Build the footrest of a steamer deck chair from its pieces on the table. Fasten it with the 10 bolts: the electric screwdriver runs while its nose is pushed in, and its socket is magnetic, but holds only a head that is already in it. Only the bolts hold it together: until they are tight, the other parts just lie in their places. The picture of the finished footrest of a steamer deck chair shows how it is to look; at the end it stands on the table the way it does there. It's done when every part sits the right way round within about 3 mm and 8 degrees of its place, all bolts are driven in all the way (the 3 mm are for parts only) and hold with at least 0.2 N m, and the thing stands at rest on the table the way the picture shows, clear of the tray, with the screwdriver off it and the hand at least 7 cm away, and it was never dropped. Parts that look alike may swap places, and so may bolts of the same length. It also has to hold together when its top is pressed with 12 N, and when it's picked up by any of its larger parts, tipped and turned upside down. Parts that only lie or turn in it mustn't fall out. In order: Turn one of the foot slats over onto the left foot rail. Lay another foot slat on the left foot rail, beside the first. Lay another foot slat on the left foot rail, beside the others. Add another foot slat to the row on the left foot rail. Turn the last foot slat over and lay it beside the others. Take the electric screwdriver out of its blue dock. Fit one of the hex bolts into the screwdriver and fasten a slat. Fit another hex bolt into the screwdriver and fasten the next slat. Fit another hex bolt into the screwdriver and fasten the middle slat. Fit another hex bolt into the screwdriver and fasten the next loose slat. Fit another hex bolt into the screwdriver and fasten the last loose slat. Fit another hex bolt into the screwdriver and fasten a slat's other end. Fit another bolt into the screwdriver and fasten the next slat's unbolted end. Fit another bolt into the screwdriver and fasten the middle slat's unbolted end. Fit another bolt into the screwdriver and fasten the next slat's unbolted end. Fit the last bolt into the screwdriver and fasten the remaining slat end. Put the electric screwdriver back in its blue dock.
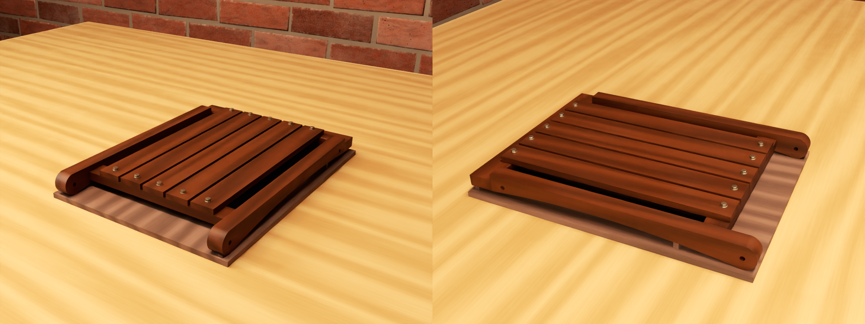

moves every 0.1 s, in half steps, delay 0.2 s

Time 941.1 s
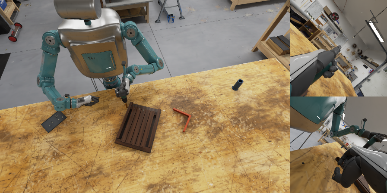C557 R406722381538591514585460535002t517535607i518560608m507544574e320695412 L455659357420493440440504580000t565404580i522468567m505471565e516702455

R420514469478454525500 L552514504500482500500e494508534
R417514464482454523500 L552514503500482498500
R413514461486454522500 L553514501498480498500e491510529
R411514461490454523500e498456463 L550516502498478498500
R411512461494456521500e495444459 L550516502500480500500
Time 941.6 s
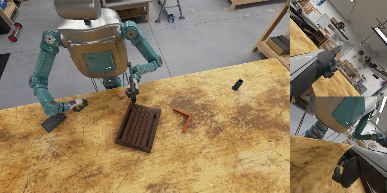C557 R383726373514599503566488574002t517535607i518560608m507544574e319686403 L470663357432493427427505568000t565404580i522468567m505471565e514705465

R410512457499456520500e499436457 L552514503500480500500
R410514455501456520500e509438457 L552516503498478500500
R418516458503460519500e516448462 L550518502498480500500
R429520466503466517500e521462469 L546520502498482500500
R447524475502474512500e520474479 L538520500500484500500
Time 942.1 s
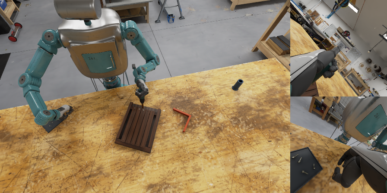C557 R358730362494600502532499595002t517535607i518560608m507544574e319671392 L485668357447491416415506553000t565404580i522468567m505471565e508708471

R466526484501482508500 L526520500500488498500
R483524493e511496492 L514518500
R496518499 L504514501
R502510500498500502500 L500508500502498500500
R502504500
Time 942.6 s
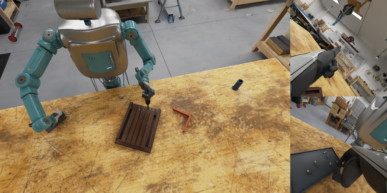C557 R347736357486599503516499599002t517535607i518560608m507544574e323667389 L493673357455490411411507544000t565404580i522468567m505472565e503711475

L498498500502500500500
hold
hold
hold
hold
